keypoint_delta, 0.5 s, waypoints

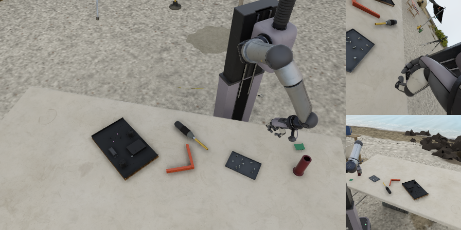R 449 996 742, 0 100 1, -68 0 73, 3, tips 14 28 90, 15 51 92, 5 37 62, -9 34 55. Base. Camera 1125, -1 76 65, 100 1 0

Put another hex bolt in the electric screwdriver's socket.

R420515398490500489509500509t500501499i500500500m500500500r500500500 B500500500
